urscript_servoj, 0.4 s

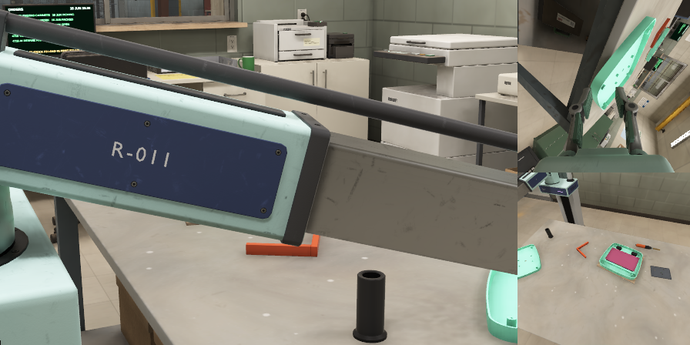R joints 16 75 246 246 55 -96 -47, 930 -65 46, -1 86 -51, -44 46 77, 39. Torso joints 675. Base. Camera 68 -632 473, 39 89 -23, 91 -41 -1
servoj([0.2830, 1.3124, 0.246, 0.246, 0.9579, -1.6800, -0.8209])
rq_move(151)
set_torso([0.675])
set_base([0.000, 0.000, 0.0000])

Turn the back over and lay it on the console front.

servoj([0.3245, 1.2320, 0.270, 0.270, 1.3032, -1.8260, -0.5113])
rq_move(134)
